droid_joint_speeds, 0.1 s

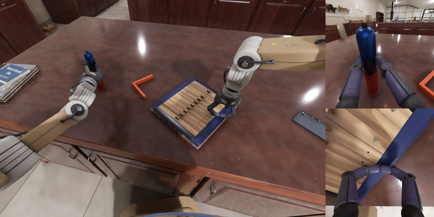R joints 98 32 -118 80 -66 9 -108, 451 -311 24, 0 0 -100, -39 -92 0, 0, tips 0 -7 129, 0 6 129. L joints 53 13 -59 49 22 -16 140, 743 213 144, 99 -6 -9, -6 -100 2, 17, tips 0 -9 150, 0 -43 157. Torso joints 440. Base. Head -8 50. Camera 104 -11 544, 63 -9 -77, -14 -99 0

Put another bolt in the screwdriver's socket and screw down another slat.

[0.01, -0.01, 0.00, -0.01, -0.01, 0.01, 0.00, 1.00, 0.000, 0.000, 0.000, 0.000, -0.010, -0.010, 0.00, 0.00, 0.00, -0.01, 0.00, 0.01, 0.00, 0.98, 0.000, 0.000, 0.010, 0.000, 0.000, 0.000, 0.001, 0.000, 0.000, 0.00, 0.00, 0.00]
